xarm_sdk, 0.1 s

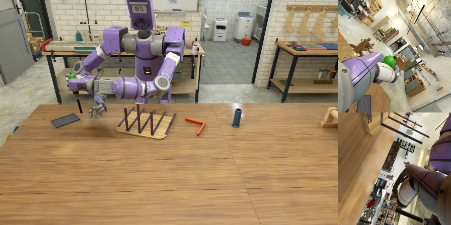R 501 -191 886, 93 -32 -20, 34 93 12, 0, tips 18 39 106, 19 51 108, 7 45 63, -10 43 56. L 466 -295 1088, -64 -77 -2, -77 64 0, 0, tips 35 -64 103, 20 -38 67, 6 -37 67, -9 -34 61. Base. Camera 1486 408 1547, -85 -15 -50, -18 98 2
right.set_servo_cartesian([501.1, -190.8, 886.3, 149.9, 76.7, 130.5])
right.set_gripper_position(0)
right.move_thumb(17.8, 38.7, 106.1)
right.move_index(19.2, 50.9, 107.8)
right.move_middle(6.8, 44.9, 62.7)
right.move_ring(-9.9, 43.5, 56.1)
left.set_servo_cartesian([466.4, -295.5, 1088.0, 169.0, -89.0, -118.8])
left.set_gripper_position(0)
left.move_thumb(35.0, -64.3, 102.6)
left.move_index(20.4, -38.4, 67.4)
left.move_middle(6.0, -37.3, 67.0)
left.move_ring(-9.0, -34.5, 60.5)
base.move(0.0, 0.0, 0.0)

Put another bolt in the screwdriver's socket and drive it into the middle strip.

right.set_servo_cartesian([506.4, -206.1, 889.8, 138.9, 79.6, 119.4])
right.move_thumb(19.2, 49.1, 100.0)
right.move_index(21.2, 41.5, 101.3)
right.move_middle(6.8, 44.9, 62.6)
right.move_ring(-9.9, 43.6, 56.1)
left.set_servo_cartesian([466.2, -295.5, 1088.4, 172.4, -88.7, -122.3])
left.move_thumb(34.3, -65.7, 101.7)
left.move_index(20.4, -46.3, 57.4)
left.move_middle(6.2, -44.3, 60.0)
left.move_ring(-10.2, -44.4, 52.9)
base.move(-0.1, 0.2, 0.0)
